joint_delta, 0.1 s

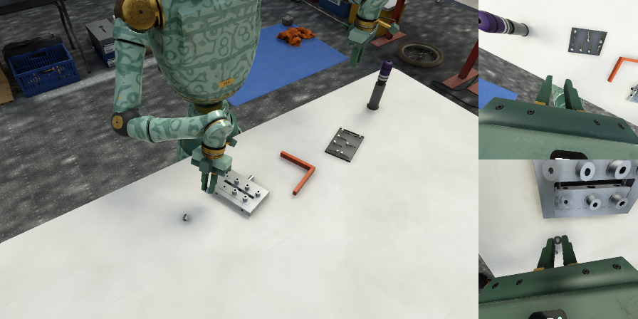R joints 32 30 -40 107 74 -140 -26, 449 -253 63, 16 -29 -94, 87 50 0, 15. L joints 58 69 -39 119 138 -139 113, 400 361 267, 0 0 -100, 30 -95 0, 24. Torso joints 334. Base. Camera 1048 -539 911, -56 37 -74, 55 83 0

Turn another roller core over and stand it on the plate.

R509503539479587519470485
